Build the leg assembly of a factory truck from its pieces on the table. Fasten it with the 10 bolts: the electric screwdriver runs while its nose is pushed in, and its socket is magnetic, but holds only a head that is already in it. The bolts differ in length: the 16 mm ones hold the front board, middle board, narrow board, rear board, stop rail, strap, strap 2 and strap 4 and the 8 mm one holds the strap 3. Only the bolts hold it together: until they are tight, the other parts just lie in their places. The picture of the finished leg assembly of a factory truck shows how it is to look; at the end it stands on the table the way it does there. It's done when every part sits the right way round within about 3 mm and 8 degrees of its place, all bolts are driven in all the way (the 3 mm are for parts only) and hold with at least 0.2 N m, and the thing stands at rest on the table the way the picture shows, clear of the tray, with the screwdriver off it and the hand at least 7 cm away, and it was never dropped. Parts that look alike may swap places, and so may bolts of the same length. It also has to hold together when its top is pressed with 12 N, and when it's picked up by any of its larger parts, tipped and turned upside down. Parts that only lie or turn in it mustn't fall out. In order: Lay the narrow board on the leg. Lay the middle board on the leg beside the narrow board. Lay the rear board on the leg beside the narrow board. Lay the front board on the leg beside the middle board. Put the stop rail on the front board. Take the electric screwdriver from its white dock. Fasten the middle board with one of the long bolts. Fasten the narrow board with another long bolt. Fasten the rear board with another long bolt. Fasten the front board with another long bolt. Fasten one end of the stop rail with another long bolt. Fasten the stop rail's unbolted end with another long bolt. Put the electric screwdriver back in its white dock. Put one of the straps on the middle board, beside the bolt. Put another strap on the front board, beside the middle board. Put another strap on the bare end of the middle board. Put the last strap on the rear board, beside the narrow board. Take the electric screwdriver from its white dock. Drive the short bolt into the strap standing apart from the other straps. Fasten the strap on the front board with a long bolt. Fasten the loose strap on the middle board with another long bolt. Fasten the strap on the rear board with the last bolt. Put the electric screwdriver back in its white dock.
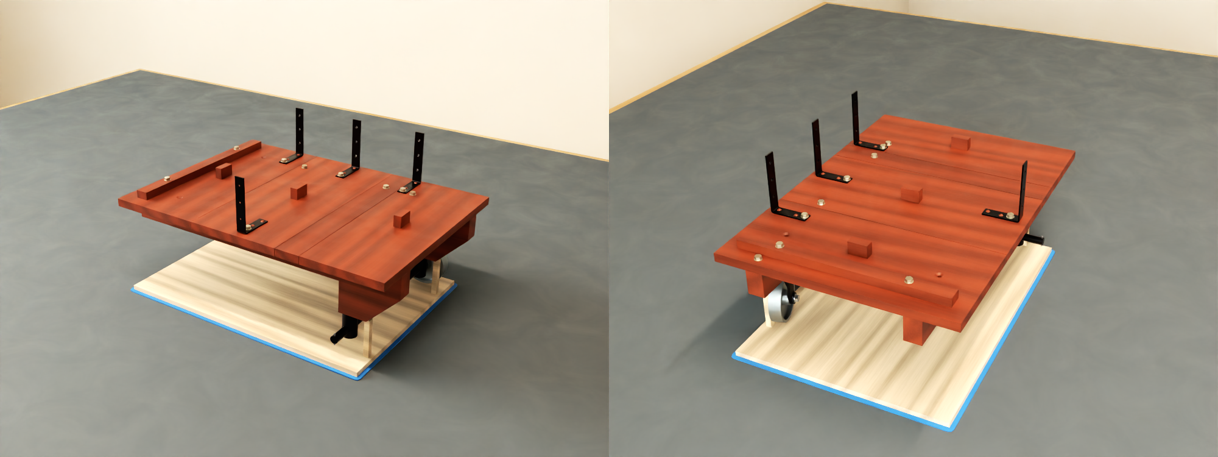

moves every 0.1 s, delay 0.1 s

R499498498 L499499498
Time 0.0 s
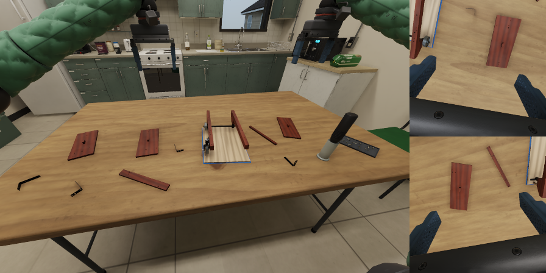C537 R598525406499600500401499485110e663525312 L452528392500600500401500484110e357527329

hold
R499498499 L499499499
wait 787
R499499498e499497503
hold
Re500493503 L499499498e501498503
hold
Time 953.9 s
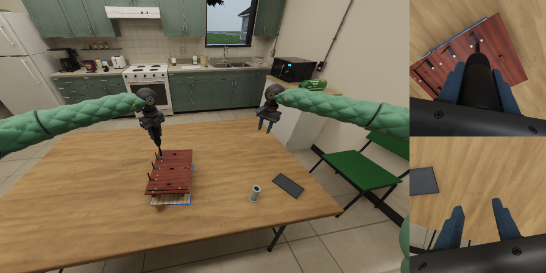C537 R580615417500600500431500573040e662556319 L431614402499600500566500575036e338560315

hold
hold
hold
hold
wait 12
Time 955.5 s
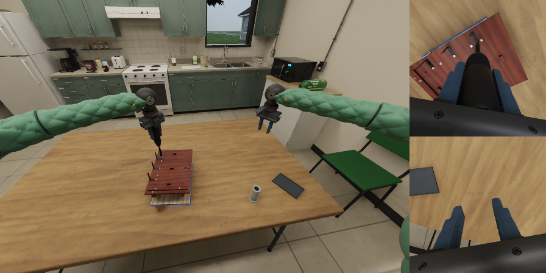C537 R580615417500600500431500573040e662556319 L431614402499600500566500575036e338560315

hold
hold
hold
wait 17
L499500499
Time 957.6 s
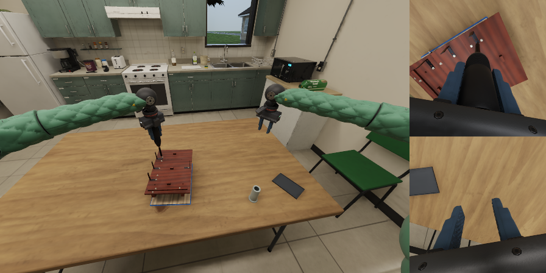C537 R580615417500600500431500573040e662556319 L431614402499600500566500575036e338560315

L499503500
L500504499
L500502499
L499501499
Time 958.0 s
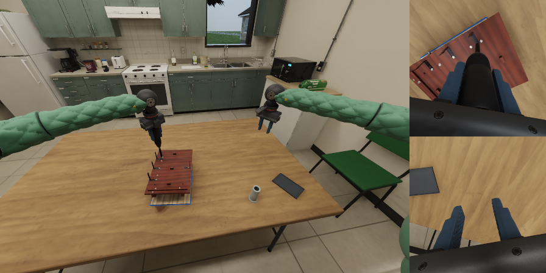C537 R580615417500600500431500573040e662556319 L431616403499600500566500575036e338561315

L499502499
L499502498
L499501498
L499499499
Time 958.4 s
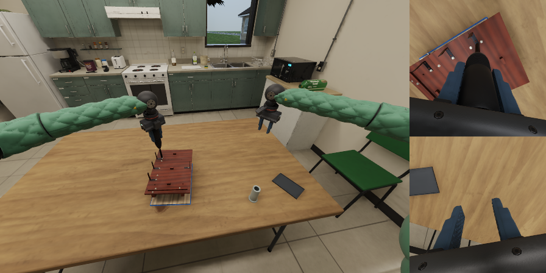C537 R580615417500600500431500573040e662556319 L431618403499600500566500575036e338562315

hold
hold
L499497498
hold
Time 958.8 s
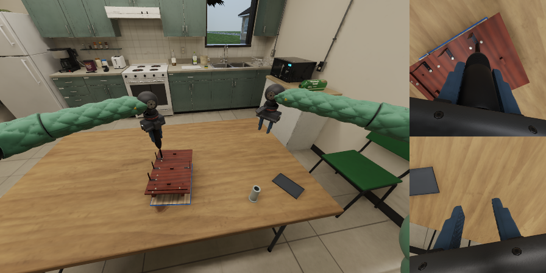C537 R580615417500600500431500573040e662556319 L431618403499600500566500575036e338562315

L500498498
L501498499
L500497500
hold
